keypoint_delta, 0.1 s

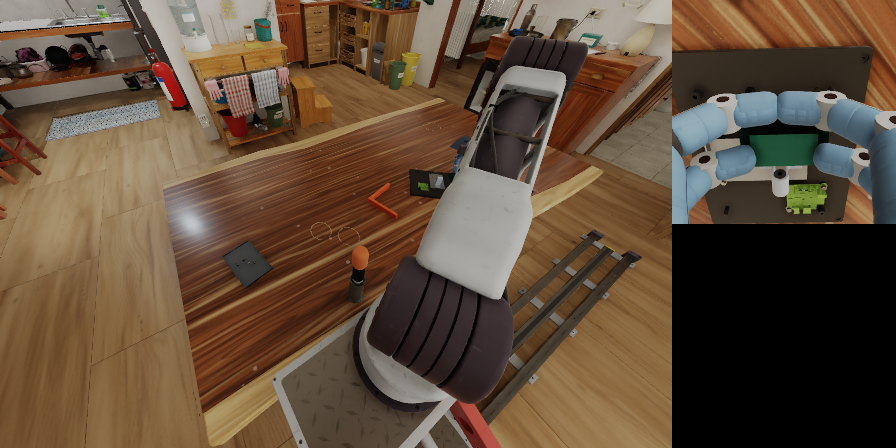R 493 562 712, 0 100 0, -18 0 -98, 0, tips 18 -9 130, 18 3 130, -18 26 130, -18 -26 130. Base. Head -34 50. Camera 1383, 0 77 64, 100 0 0

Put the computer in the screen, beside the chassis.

R499509500501499500501500500t500504498i500494497m500493498r500507498 B500500500
